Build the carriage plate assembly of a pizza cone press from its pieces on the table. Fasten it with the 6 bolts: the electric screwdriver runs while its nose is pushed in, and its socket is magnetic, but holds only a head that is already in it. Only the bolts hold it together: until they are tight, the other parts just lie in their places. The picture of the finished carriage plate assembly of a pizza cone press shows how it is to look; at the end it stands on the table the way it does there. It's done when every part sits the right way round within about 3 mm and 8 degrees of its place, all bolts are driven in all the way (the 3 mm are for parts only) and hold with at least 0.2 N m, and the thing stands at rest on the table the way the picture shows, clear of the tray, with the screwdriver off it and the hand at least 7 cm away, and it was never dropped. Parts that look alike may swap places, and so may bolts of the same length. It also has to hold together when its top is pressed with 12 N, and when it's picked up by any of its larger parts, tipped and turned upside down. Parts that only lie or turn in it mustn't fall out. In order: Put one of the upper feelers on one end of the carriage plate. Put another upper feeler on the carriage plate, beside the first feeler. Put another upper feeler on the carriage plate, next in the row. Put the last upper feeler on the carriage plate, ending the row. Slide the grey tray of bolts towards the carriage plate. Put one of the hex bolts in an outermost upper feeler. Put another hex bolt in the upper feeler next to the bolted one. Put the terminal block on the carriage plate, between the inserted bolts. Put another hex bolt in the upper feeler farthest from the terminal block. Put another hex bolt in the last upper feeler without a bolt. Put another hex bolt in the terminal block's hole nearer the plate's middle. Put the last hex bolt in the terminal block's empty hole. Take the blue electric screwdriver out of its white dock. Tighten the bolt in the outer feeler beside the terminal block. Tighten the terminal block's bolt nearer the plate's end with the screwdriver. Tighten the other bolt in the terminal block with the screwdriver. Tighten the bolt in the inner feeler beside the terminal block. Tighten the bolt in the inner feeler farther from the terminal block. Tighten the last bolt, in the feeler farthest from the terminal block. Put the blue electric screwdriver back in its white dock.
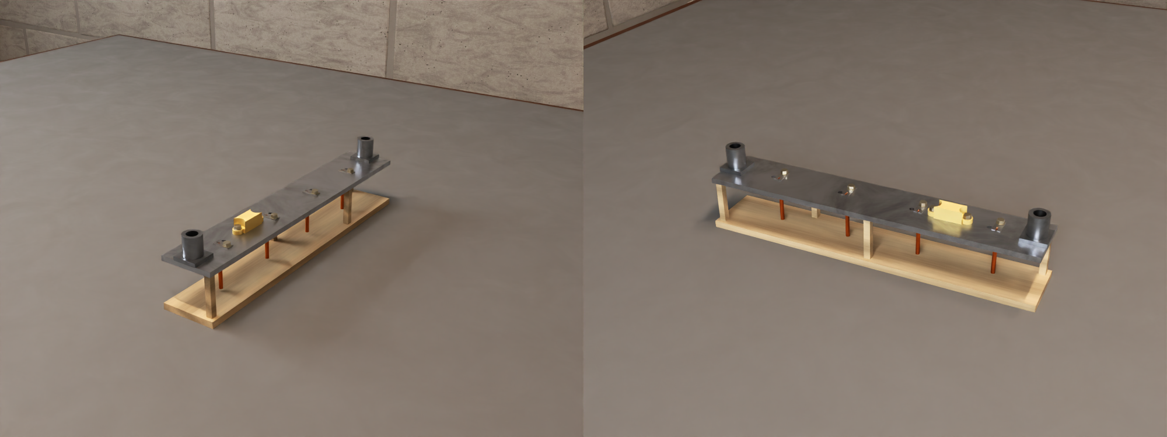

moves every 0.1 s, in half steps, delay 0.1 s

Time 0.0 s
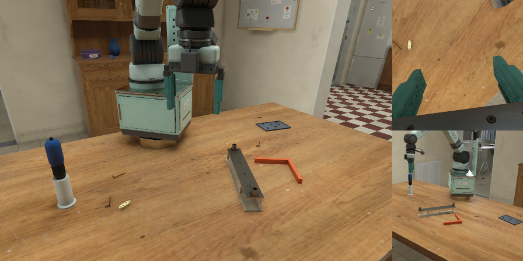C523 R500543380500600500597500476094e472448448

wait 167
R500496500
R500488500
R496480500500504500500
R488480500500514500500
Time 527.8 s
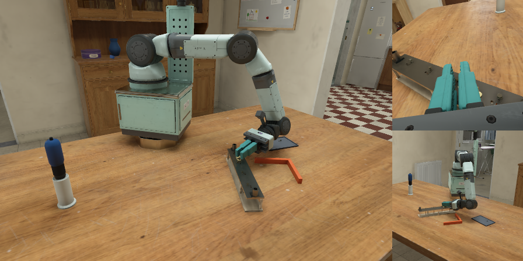C523 R539597431427519435433500575010e542514473

R520480518488510472500
R526486524483514465500
R531490527480518459500
R532492528477522455500
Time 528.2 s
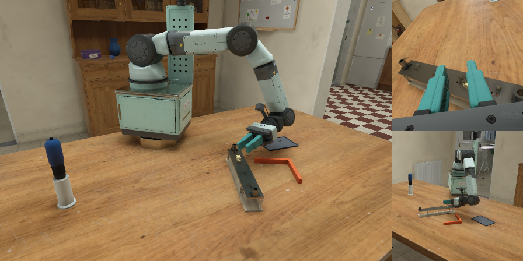C523 R544594436427531439445526579027e541508475

R534492529476526454500
R533494531476528454500
R535496532478528453500
R534498533478530453500
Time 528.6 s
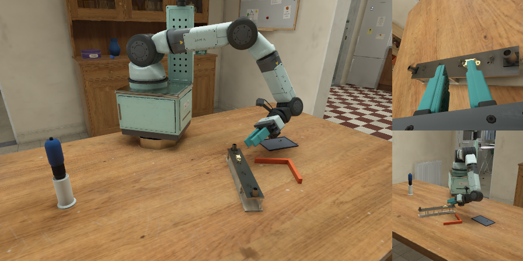C523 R551592442429545446475555580027e541503478

R535498532477532455500
R535498532476534457500
R534500533478536458500
R534502533480536459500
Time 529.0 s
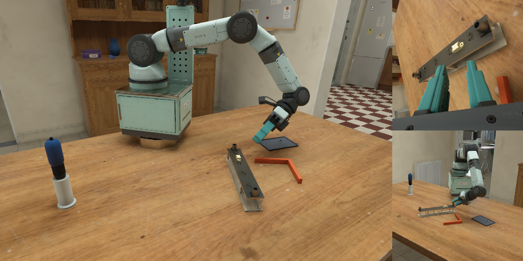C523 R558592448433558453509569572027e541499481

R536502534480538459500
R533502535482538460500
R533502535482540460500
R533504535482542462500
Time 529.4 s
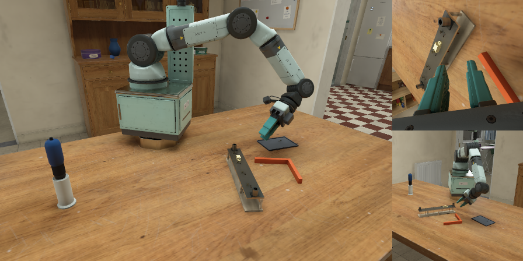C523 R565592456440571462549570553027e540495484

R533504535484544463500
R534504533486546464500
R535504536486548464500
R532506537487546467500
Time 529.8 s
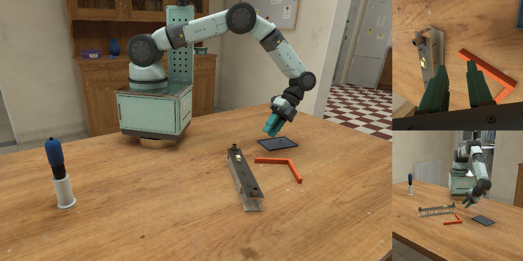C523 R572593463450581471579557523027e540493487

R534506538488548468500
R534506538491550467500
R532506537492548470500
R532508537492550470500
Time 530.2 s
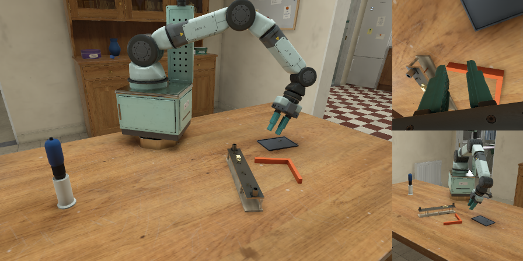C523 R579595471461590480592537488027e539490490

R532510537494552471500
R532510537495552472500
R534512538497552473500
R534514538499552474500
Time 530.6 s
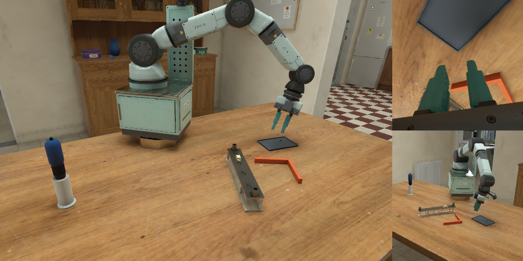C523 R587597480476596489584515448027e539488493

R533516539501554475500
R532516541502554476500e500498512
R530518540503552479500
R529520537504546481500
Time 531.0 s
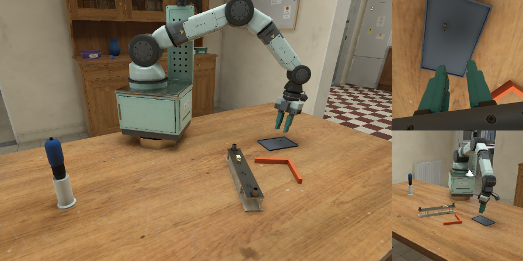C523 R593600487488599495562504422027e539488496

R526526535504542484500
R523528529503536486500
R519530527503524490500e508520507
R514532520501512494500
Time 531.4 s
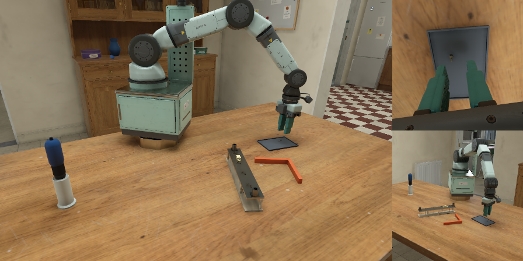C523 R599606494498600500537500407027e540492500

R508528509501506498500
R504522505501502498500
R500512500
hold
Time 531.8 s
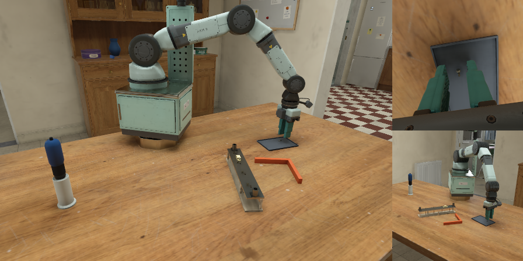C523 R600611497500600500533500406027e542496500

R500500500
hold
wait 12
R500502500500500500486
R500506500500502500500
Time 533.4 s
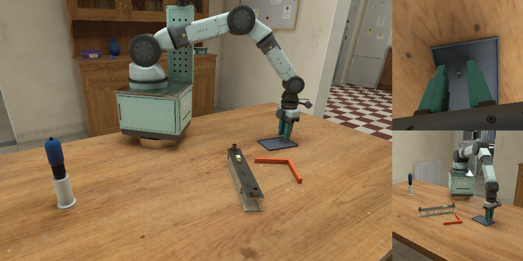C523 R600611497500600501534500406023e542496500

R500508500
R500508500500504500500
R500508500
R500508500500504500500
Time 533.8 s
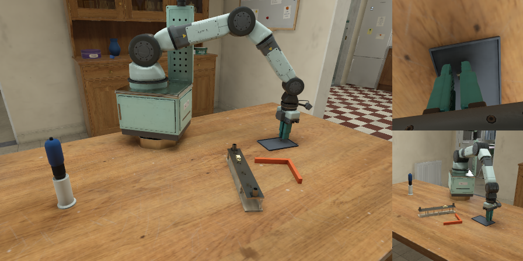C523 R600613497500600501531500405013e542497500

R502508501
R502508501
R500510500
R498510499
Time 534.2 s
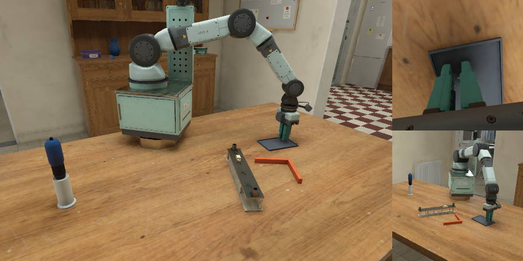C523 R600615497500600501530500405013e542499500

R500510500
R500508500
hold
R500504500
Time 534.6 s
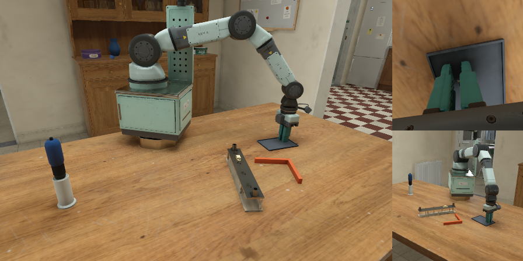C523 R600617497500600501530500405013e543500500

R500504500
R500506500
R500500500
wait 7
R500502500500500500487
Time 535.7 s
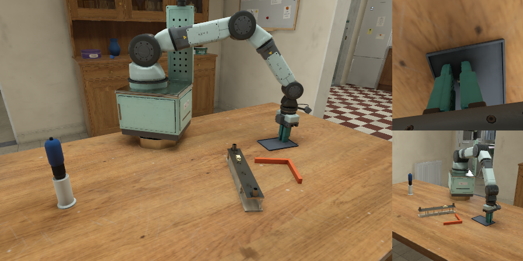C523 R600617497500600501530500405013e543500500

hold
hold
hold
hold
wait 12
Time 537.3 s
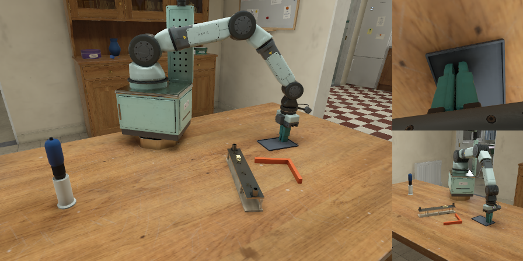C523 R600617497500600500530500405006e543500500

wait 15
R500496500
R500488500
R498474496
R491464488501498503500
R480458475508496507500
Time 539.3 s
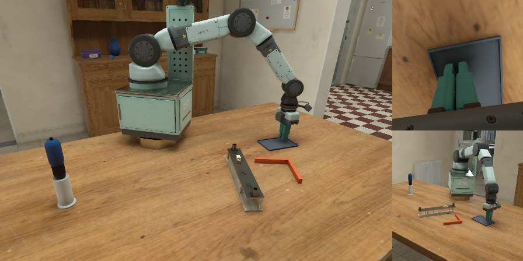C523 R599612496500600501531501405006e542496500

R466458462514494512500
R456462452522490515500
R447468444530488515500
R444472440538488510500
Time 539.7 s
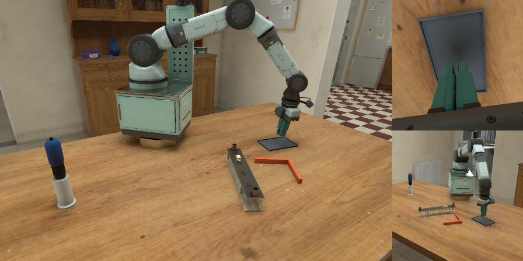C523 R591604486490598515536518408006e538489484

R443474439539490504500
R444478440541492496500
R444482440541492489500
R444482440539496481500
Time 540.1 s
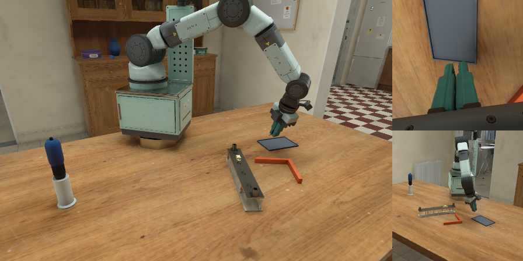C523 R579599473491590542543542420006e529487459

R445482443535500474500
R443484442530502469500
R445486443525504464500
R447488444520508461500
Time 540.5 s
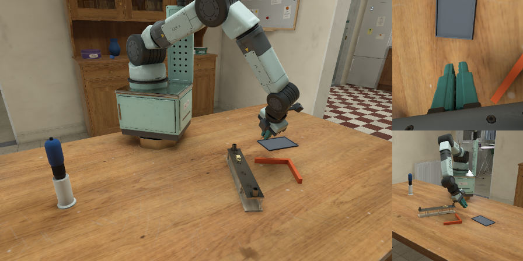C523 R567595462510578561553548430006e510486436

R443490447515512458500e372514401
R444492452507512456500
R443494451499516453500
R447496456493518457500
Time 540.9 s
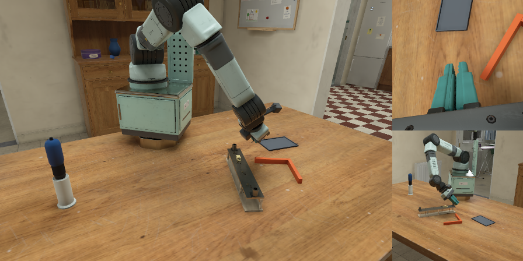C523 R555593451540567563560533427006e482490418

R448500461488518461500
R454504464485518466500
R460508470482516471500
R467512477483514477500
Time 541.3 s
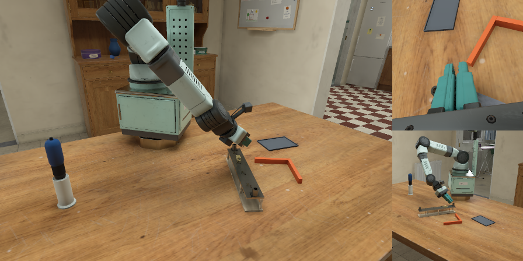C523 R545594443564559549555509417006e452500410

R476514482486512485500
R484518488492508491500
R493518496496504495500
R498516499
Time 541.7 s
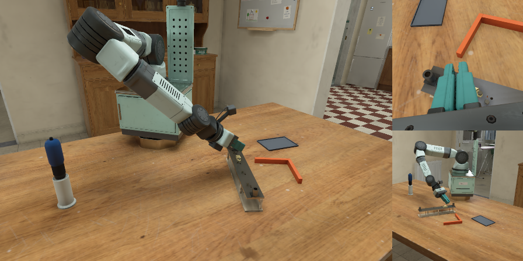C523 R542597441572557541550499413006e440509409

hold
hold
hold
hold
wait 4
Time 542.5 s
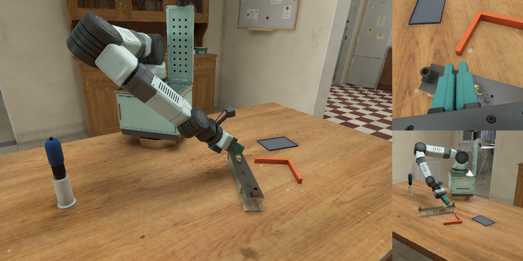C523 R542598441572557540550499413006e440509409

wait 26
R498502499
R498504499
R501506498
R502506501
R500506500
